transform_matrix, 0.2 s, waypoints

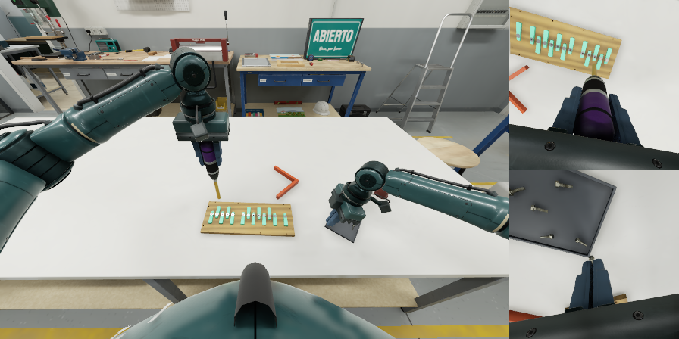R 424 -245 46, -1 20 -98, -100 8 3, 2. L 467 114 266, 3 0 -100, 0 100 0, 32. Base. Head 0 42. Camera 113 0 551, 74 0 -67, 0 -100 0
right matrix: -0.088 -0.996 -0.009 0.424 -0.976 0.084 0.201 -0.245 -0.200 0.027 -0.979 0.046; gripper: 0.002
left matrix: -1.000 -0.002 0.027 0.467 -0.002 1.000 -0.001 0.114 -0.027 -0.001 -1.000 0.266; gripper: 0.032
base: 0.000 0.000 0.000
head: 0.003 0.733

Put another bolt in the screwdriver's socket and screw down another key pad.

right matrix: -0.601 -0.799 -0.012 0.431 -0.720 0.535 0.442 -0.185 -0.347 0.275 -0.897 0.051; gripper: 0.000
left matrix: -1.000 0.012 0.021 0.467 0.012 1.000 0.005 0.115 -0.021 0.005 -1.000 0.267; gripper: 0.000
base: 0.000 -0.001 0.000
